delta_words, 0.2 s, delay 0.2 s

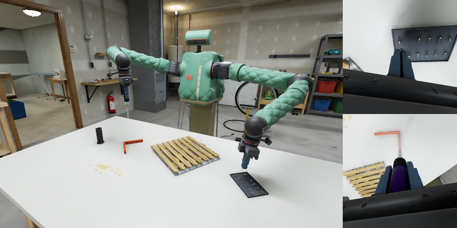R -282 210 1017, 0 100 1, -45 0 89, 29. L 347 479 679, -8 100 4, -11 3 -99, 2. Base. Camera 539, 0 31 95, 100 0 0

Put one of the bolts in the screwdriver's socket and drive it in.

R right 101 up 7 near 7 tipaway 0 close 10 L left 6 up 19 away 47 cw 32 tipleft 15 open 2 B500500500
